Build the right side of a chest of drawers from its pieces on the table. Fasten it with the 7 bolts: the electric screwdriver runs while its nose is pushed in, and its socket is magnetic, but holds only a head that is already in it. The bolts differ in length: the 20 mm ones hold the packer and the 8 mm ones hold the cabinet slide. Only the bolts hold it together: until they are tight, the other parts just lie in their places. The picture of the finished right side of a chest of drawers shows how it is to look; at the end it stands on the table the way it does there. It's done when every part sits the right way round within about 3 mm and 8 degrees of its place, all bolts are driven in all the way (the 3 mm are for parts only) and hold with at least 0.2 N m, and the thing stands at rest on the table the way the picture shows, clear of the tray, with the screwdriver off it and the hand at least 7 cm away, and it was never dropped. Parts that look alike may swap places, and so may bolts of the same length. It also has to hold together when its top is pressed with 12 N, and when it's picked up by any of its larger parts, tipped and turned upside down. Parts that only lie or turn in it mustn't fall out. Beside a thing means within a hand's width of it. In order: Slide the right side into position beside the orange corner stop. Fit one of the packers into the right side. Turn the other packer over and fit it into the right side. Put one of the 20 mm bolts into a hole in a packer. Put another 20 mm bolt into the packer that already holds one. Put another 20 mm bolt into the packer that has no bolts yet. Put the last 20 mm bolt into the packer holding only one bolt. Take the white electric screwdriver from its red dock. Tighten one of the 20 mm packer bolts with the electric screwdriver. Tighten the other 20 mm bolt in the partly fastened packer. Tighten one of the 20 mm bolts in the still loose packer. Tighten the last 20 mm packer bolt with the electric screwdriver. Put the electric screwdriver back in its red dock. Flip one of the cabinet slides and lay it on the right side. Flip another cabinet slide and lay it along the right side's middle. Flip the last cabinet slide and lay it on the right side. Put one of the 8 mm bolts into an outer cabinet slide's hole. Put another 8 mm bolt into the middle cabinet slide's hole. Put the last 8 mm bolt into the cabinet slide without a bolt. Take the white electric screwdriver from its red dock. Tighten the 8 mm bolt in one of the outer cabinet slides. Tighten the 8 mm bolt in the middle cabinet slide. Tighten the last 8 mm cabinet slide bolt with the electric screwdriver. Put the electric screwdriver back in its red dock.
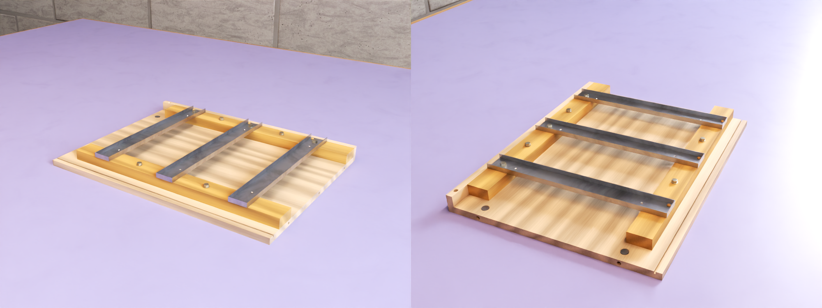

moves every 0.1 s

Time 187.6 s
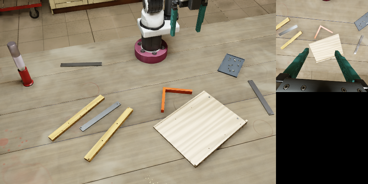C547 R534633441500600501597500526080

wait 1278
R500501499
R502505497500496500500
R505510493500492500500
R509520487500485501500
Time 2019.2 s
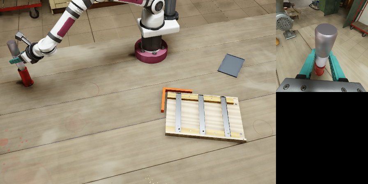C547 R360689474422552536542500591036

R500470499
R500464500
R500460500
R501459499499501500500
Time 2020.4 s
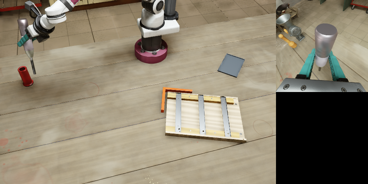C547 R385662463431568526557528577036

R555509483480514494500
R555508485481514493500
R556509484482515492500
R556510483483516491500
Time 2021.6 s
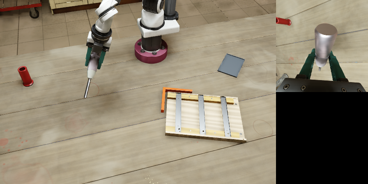C547 R454675443473596505596528491036

R558509484491522487500
R557508483492522486500
R556507481494523486500
R555507480495523486500
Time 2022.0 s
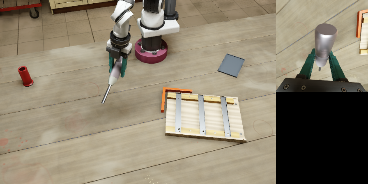C547 R477679436491600500591509459036

R555507479496523486500
R554507478497523485500
R554506478499522485500
R554505479500522486500
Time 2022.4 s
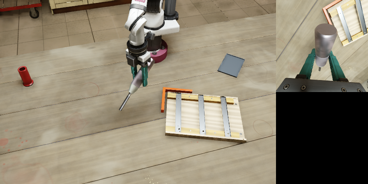C547 R500682427509600497573491433036

R555503478501522486500
R554503477502521486500
R553504477503521486500
R552506478504521486500
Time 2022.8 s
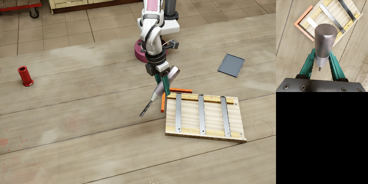C547 R522683418526596495547483414036

R552506478505520486500
R553507479506519486500
R552508480507518487500
R549509481507517488500
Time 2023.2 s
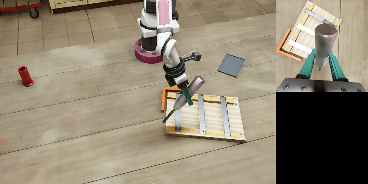C547 R543686409542591495520486403036

R541510484506514490500
R530511488505511492500
R518509493503507495500
R509505497
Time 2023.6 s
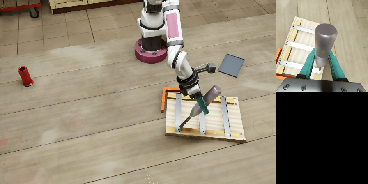C547 R557690404551586494503492400036

R503503499
hold
hold
hold
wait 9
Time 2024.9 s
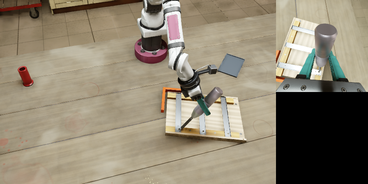C547 R558691404551586494502492400036

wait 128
R499499500
R498499500
R497501499501501499500
R496502498502501499500
R496502498
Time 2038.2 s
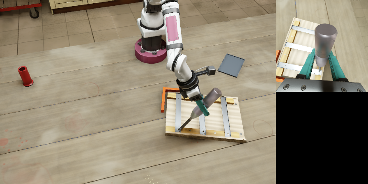C547 R556692403552586495501493400036

R496501499501500500500
hold
hold
hold
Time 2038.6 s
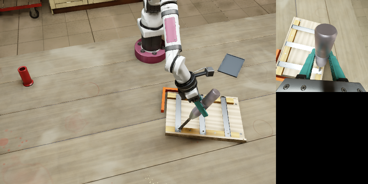C547 R556692403552585496501494400036

hold
hold
hold
hold
hold
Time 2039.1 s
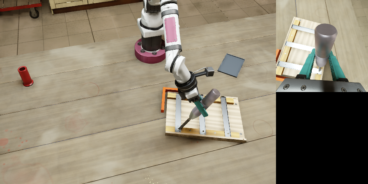C547 R556692403552585496502494400036

hold
hold
hold
hold
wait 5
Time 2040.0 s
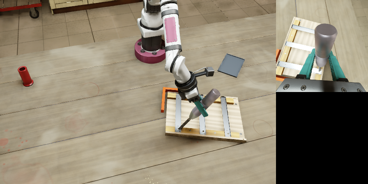C547 R556692403552585496502494400036

hold
hold
hold
hold
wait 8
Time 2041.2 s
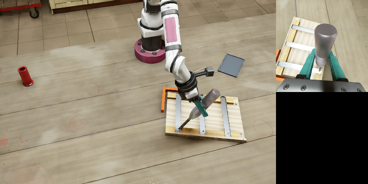C547 R556692403552585496502494400036

hold
hold
hold
hold
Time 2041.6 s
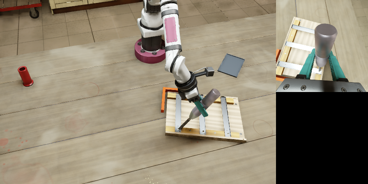C547 R556692403552585496502494400036

hold
hold
hold
hold
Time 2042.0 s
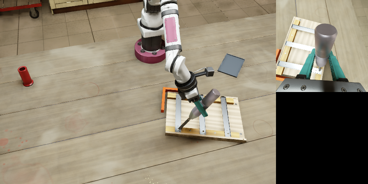C547 R555693403551586496501494400036

hold
hold
hold
hold
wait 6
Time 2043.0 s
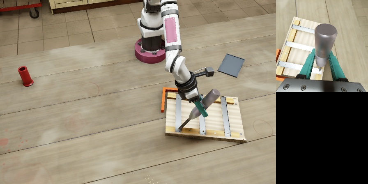C547 R555693403552586496501494400036

hold
hold
hold
hold
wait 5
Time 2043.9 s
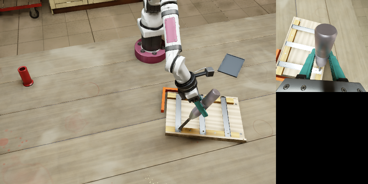C547 R555693403552586496501494400036

hold
hold
hold
hold
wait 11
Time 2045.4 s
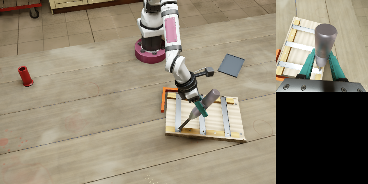C547 R555693403552586496501494400036

hold
hold
hold
hold
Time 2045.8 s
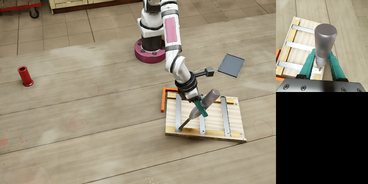C547 R555693403552586496501494400036

hold
hold
hold
hold
hold
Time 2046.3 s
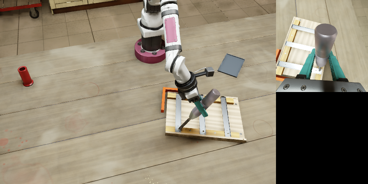C547 R555693403552586496501494400036

hold
hold
hold
hold
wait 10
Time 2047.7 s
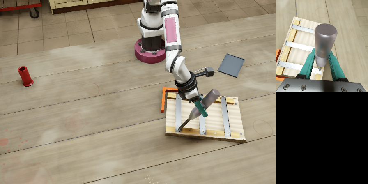C547 R555693403552586496501494400036

hold
hold
hold
hold
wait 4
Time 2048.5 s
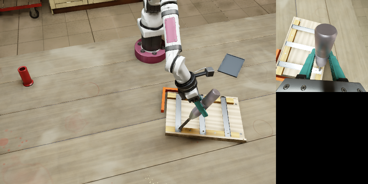C547 R555693403552586496501494400036

hold
hold
hold
hold
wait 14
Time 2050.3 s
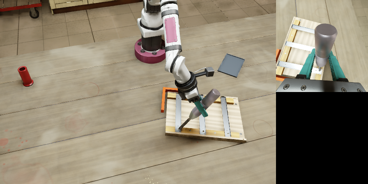C547 R555693403552586496501494400036

hold
hold
hold
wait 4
R499500500
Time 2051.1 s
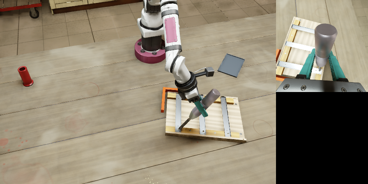C547 R555693403552586496501494400036

hold
R499500501
hold
hold
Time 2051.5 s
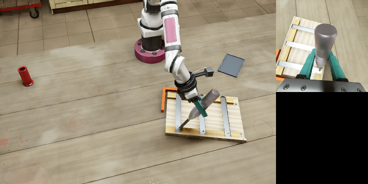C547 R555693403552586496501494400036

hold
hold
hold
hold
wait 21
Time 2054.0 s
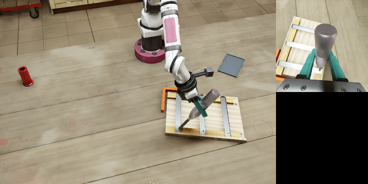C547 R555693403552586496501494400036

hold
R499500500
hold
R499500499
hold
